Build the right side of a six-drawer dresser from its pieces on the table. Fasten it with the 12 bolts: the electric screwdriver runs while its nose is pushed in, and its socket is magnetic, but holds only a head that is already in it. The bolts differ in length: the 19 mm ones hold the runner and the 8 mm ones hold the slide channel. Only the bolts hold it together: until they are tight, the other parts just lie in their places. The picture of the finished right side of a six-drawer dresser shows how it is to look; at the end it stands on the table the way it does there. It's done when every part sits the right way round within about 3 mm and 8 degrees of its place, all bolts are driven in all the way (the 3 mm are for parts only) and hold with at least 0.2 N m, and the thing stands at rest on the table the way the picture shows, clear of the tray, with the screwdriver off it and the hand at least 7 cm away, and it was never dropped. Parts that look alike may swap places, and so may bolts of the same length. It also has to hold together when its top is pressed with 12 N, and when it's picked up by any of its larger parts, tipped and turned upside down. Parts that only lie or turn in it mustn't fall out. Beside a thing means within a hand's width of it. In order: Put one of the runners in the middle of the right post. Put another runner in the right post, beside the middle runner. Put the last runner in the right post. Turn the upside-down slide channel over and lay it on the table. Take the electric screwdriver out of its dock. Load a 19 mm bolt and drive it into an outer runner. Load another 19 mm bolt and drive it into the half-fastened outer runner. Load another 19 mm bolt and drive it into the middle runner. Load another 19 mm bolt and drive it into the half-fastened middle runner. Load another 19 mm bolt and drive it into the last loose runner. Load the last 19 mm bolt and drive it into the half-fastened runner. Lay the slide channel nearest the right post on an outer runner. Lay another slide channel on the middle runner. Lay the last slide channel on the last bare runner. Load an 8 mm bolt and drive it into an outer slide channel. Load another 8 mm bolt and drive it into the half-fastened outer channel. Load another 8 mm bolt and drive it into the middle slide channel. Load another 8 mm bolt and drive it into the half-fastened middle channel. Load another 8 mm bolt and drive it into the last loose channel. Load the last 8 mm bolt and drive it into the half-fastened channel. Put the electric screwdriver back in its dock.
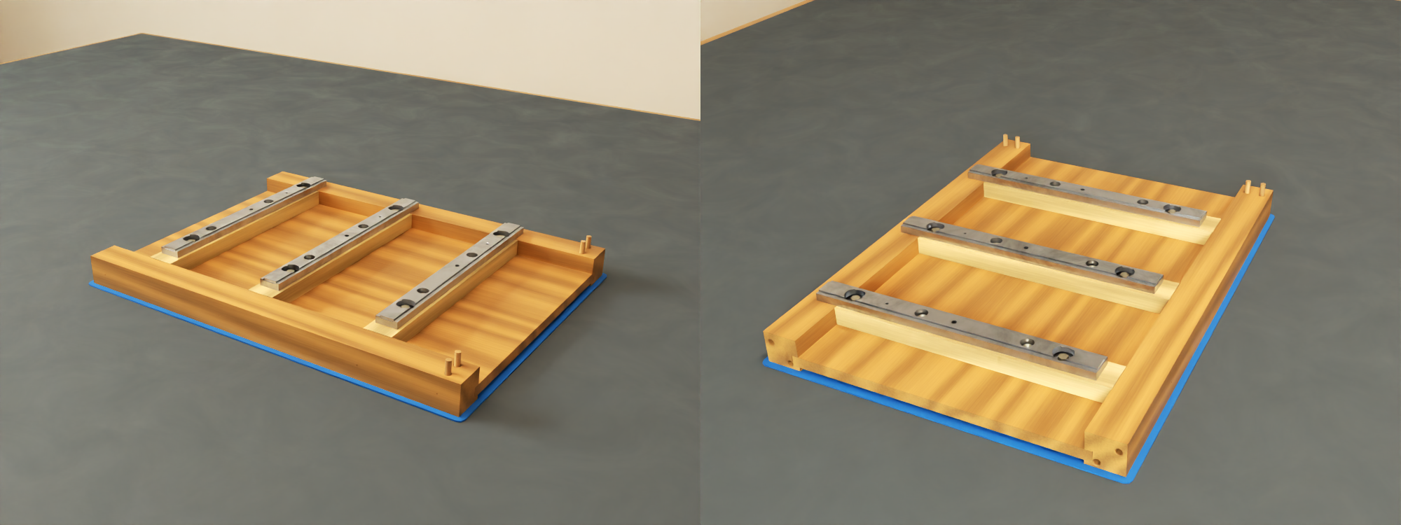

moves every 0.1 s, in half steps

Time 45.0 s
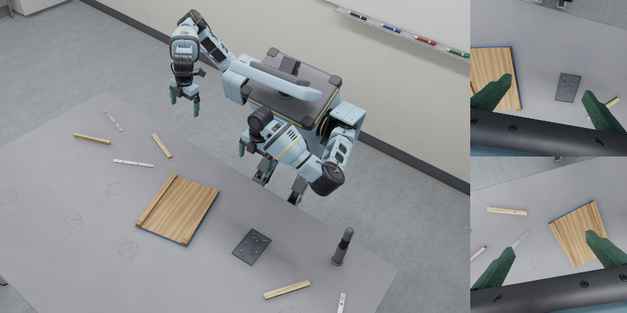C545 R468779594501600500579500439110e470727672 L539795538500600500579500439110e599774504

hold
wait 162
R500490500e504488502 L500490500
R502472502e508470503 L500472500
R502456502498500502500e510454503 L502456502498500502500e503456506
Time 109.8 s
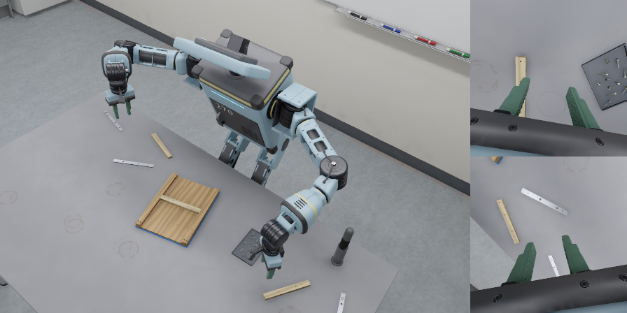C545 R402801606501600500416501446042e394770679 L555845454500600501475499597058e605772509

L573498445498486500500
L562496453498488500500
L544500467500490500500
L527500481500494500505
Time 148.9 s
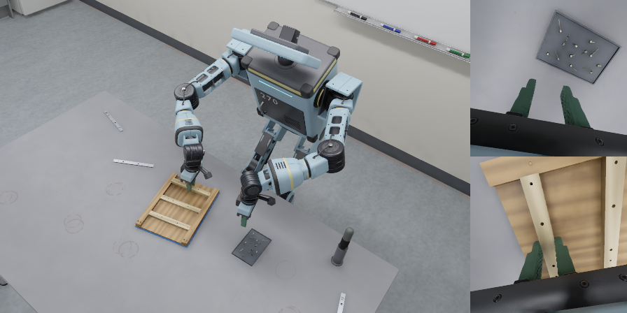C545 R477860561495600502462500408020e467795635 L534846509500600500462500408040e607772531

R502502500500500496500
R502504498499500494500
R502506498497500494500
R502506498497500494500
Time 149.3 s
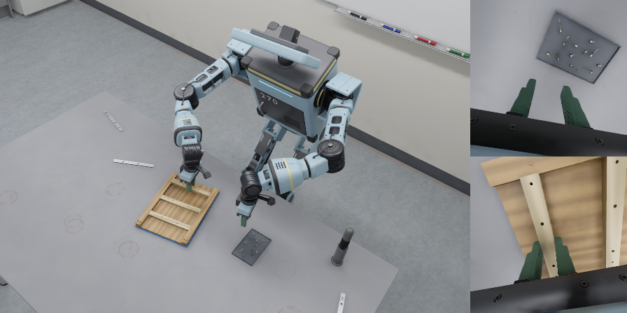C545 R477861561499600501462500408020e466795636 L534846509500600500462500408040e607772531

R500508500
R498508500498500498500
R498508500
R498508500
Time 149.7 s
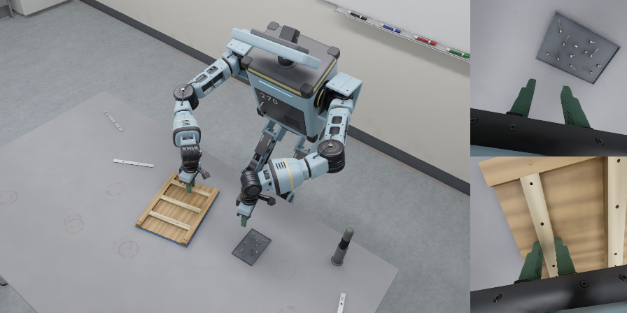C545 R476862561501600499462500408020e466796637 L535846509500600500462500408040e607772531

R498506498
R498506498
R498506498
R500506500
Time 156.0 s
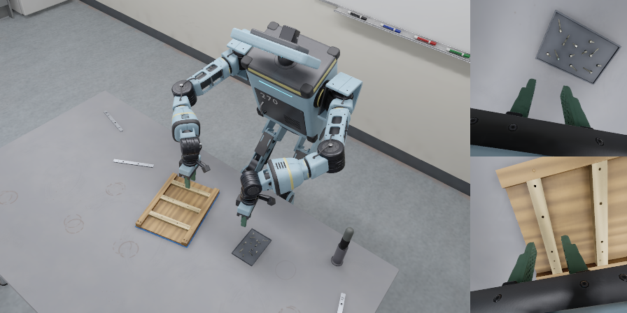C545 R476850561501600499462499408040e464792637 L534846509500600500462500408040e607772531

R500454502
R500476500
R500492500
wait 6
B501499500
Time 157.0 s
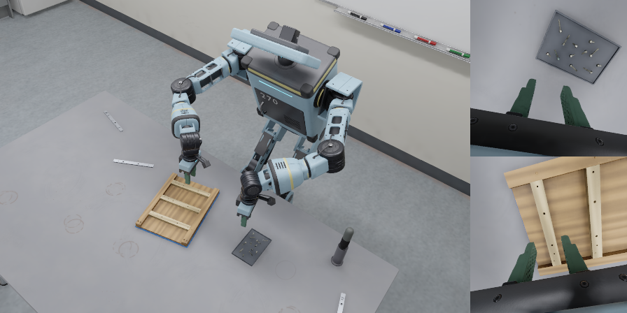C545 R476846561501600499462500408040e463789637 L534846509500600500462500408040e607772531

B503495500
B508489500
B513483500
B517478500
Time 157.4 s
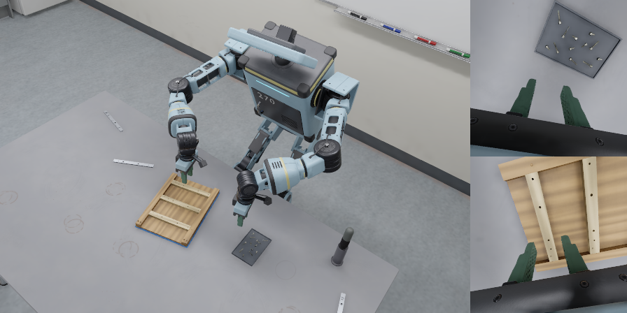C545 R473846561501600499462500408040e458789637 L531845509499600500462500408040e601772531

B520473500
B522470500
B524468500
B525466500
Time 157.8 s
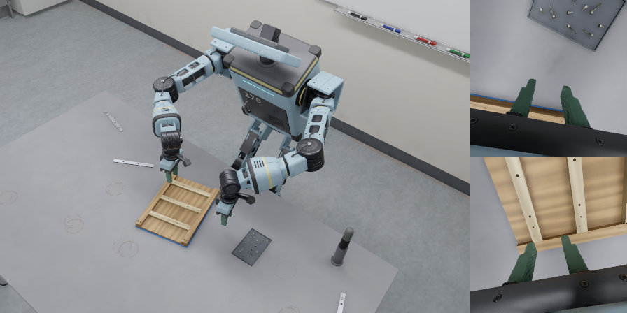C545 R455846561501600499462500408040e442789637 L513846509500600500462500408040e585772531

B525466500
B525467500
B523469500
B520473500
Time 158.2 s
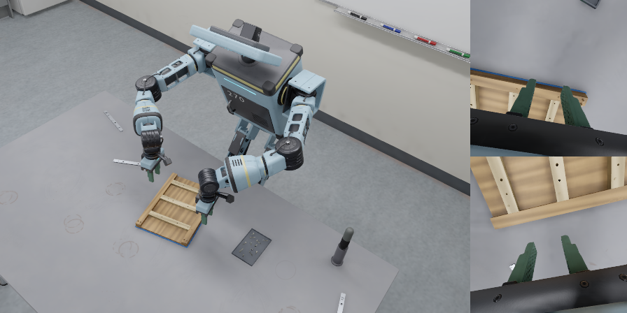C545 R436846561501600499462500408040e423789638 L494846509500600500462500408040e567772531

B517477500
B513482500
B509488500
B505494500
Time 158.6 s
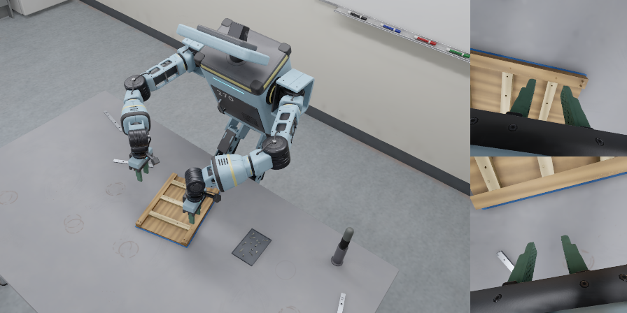C545 R426846562501600499462500408040e413789638 L484846510500600500462500408040e556772532

hold
hold
hold
hold
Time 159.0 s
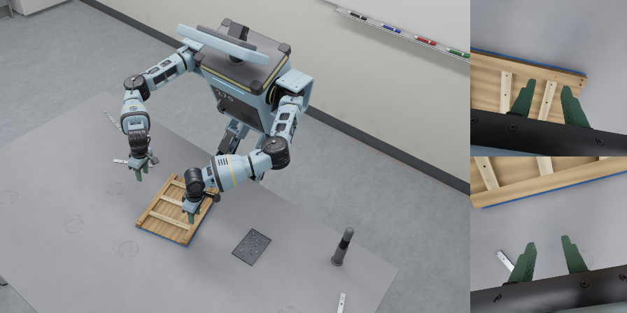C545 R426846562501600499462500408040e413789638 L484846510500600500462500408040e556772532

hold
hold
hold
hold
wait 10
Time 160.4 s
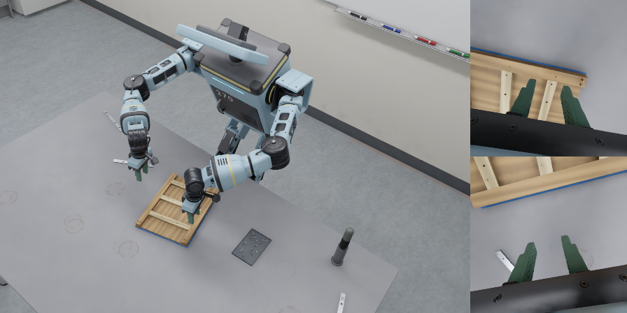C545 R426846562501600499462500408040e413789638 L484846510500600500462500408040e556772532

R500500500500500500505
R497500508500498500500
R493498521500496500500
R486498545500490500500
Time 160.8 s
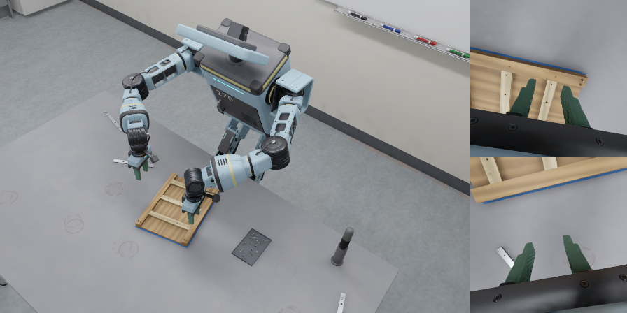C545 R425846565501600499464500407045e411789640 L484846510500600500462500408040e556772532

R478496568500486500508
R474494583502484500500
R473494591502480500505
R472494593502480498500
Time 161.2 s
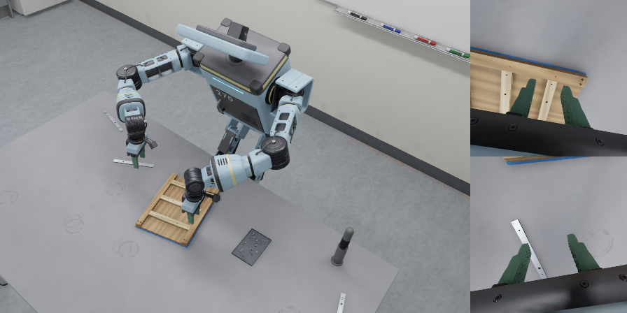C545 R419845584500600500477500403058e401789656 L484846510500600500462500408040e556772532

R473494587502482498500
R479496570500486500500
R486498549500490500500
R493500527502494500500
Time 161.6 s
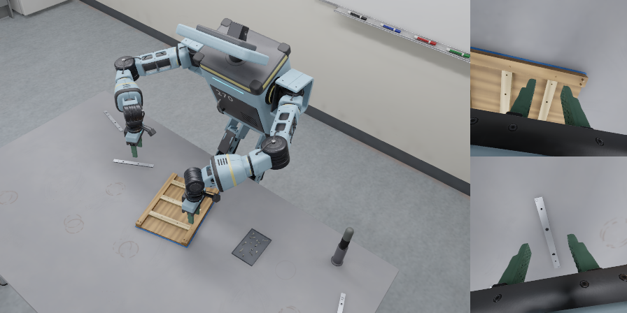C545 R415844597500600499487499401058e396788672 L484846510500600500462500408040e556772532

R497500510502498500505
hold
hold
R500500500500500500497
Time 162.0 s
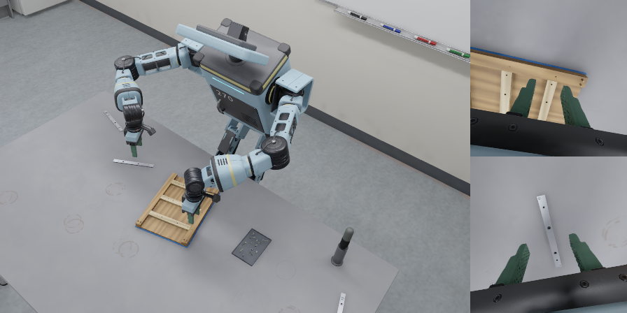C545 R415844598500600500487500401063e396787673 L484846510500600500462500408040e556772532

hold
hold
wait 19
R500502500500500500496
R488512501
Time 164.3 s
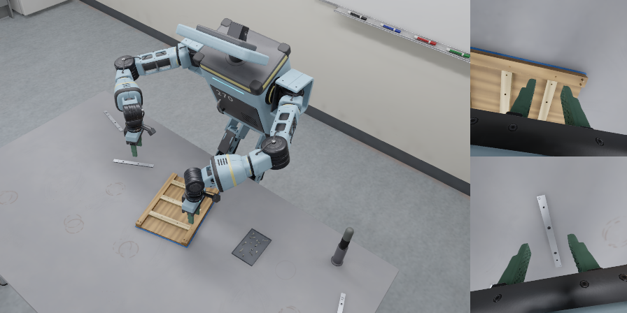C545 R415844598500600500487500401056e396787673 L484846510500600500462500408040e556772532

R473524505500500500492
R455540507
R439554507500500498496
R442560509
